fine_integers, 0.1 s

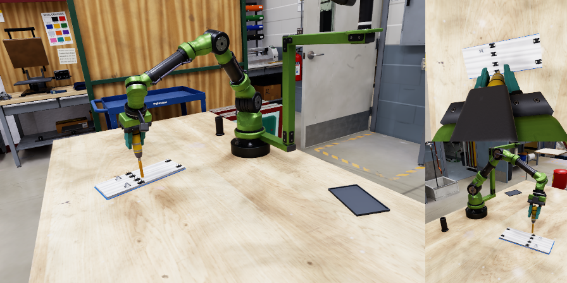R 483 28 156, 10 -41 -91, -97 -24 1, 34. Camera 621 1013 473, -38 -86 -33, -90 43 -8
48296,2757,15577,22307,-17342,4868,3418

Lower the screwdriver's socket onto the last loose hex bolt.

50590,3881,15584,22322,-17339,4888,2421
